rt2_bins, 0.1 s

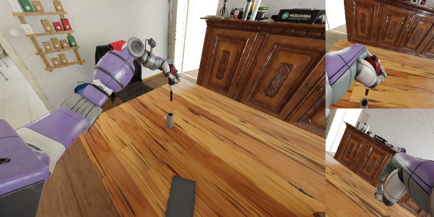R 539 -350 302, 52 13 -85, 85 0 52, 1, tips 18 35 107, 18 59 108, 6 43 74, -10 40 66. L 640 276 303, 2 -70 -71, -100 -9 5, 0, tips 15 -42 122, 23 -46 124, 6 -48 124, -10 -44 55. Base. Head 32 39. Camera 158 46 567, 66 42 -63, 54 -84 0

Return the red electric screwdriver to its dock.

0 128 128 128 128 128 128 251 128 128 128 128 128 128 128 128 128 128 128 128 128 128 117 128 128 128 255 128 128 128 128 128 128 128 128 128 128 128 128 128 128 128 128 128
